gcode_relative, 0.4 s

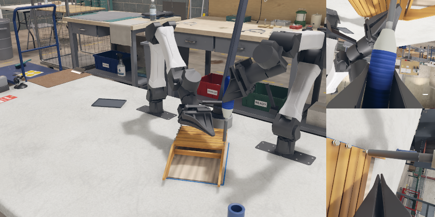R 267 125 106, 52 69 -50, 17 49 86, 3. L 241 161 230, 23 -86 -46, 97 24 4, 37. Camera 1151 657 618, -71 -59 -38, -64 77 -2

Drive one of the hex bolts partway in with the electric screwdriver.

T2 G91 G1 X-1.0 Y0.1 Z1.4 A0.0 B-0.5 C0.0 S27.2
